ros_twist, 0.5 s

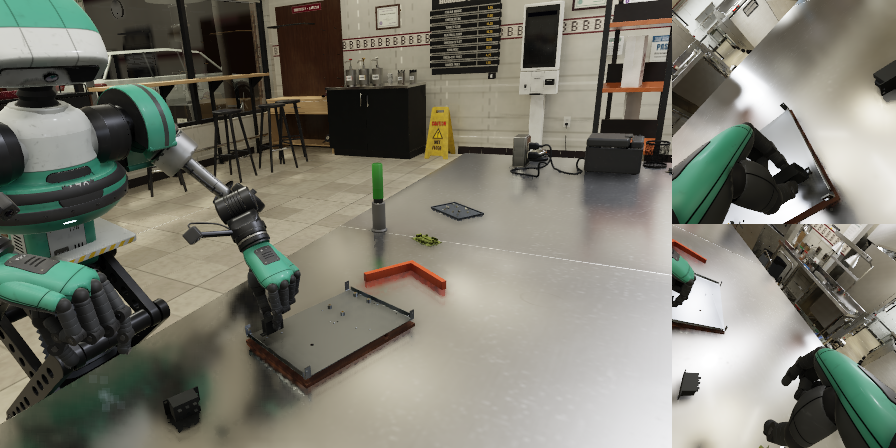R 559 -251 192, 14 9 -99, 81 57 17, 30, tips 16 15 125, 15 77 125, 6 43 74, -10 40 66, -22 39 59. L 525 78 47, 2 -1 -100, -96 28 -2, 3, tips 15 -34 124, 16 -58 126, 7 -45 63, -10 -43 56, -22 -42 51. Base. Camera 1054 -490 484, -52 79 -32, 84 54 -6

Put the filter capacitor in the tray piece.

right_twist: {linear: {x: 0.000, y: 0.000, z: 0.000}, angular: {x: 0.00, y: 0.00, z: 0.00}}
right_gripper: {position: 0.030}
right_thumb: {thumb_x: 0.000, thumb_y: 0.000, thumb_z: 0.000}
right_index: {index_x: 0.000, index_y: 0.000, index_z: 0.000}
right_middle: {middle_x: 0.000, middle_y: 0.000, middle_z: 0.000}
right_ring: {ring_x: 0.000, ring_y: 0.000, ring_z: 0.000}
right_little: {little_x: 0.000, little_y: 0.000, little_z: 0.000}
left_twist: {linear: {x: 0.002, y: 0.000, z: -0.010}, angular: {x: -0.01, y: -0.01, z: 0.00}}
left_gripper: {position: 0.001}
left_thumb: {thumb_x: 0.000, thumb_y: 0.000, thumb_z: 0.000}
left_index: {index_x: 0.000, index_y: 0.000, index_z: 0.000}
left_middle: {middle_x: 0.000, middle_y: 0.000, middle_z: 0.000}
left_ring: {ring_x: 0.000, ring_y: 0.000, ring_z: 0.000}
left_little: {little_x: 0.000, little_y: 0.000, little_z: 0.000}
cmd_vel: {linear: {x: 0.000, y: 0.000}, angular: {z: 0.000}}
